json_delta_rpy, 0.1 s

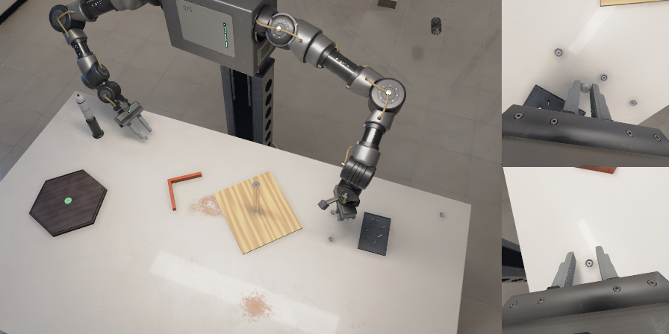R 354 -214 39, 9 71 -70, 99 -14 -1, 36. L 343 628 70, -2 -4 -100, -80 -59 4, 18. Base. Camera 1082 731 1402, -48 -29 -83, -49 87 -3

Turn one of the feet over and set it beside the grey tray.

{"left": {"position": {"x": 2.8, "y": 7.9, "z": -9.3}, "rotation": {"roll": 0.6, "pitch": -0.1, "yaw": 0.3}, "grip": 0.14}}
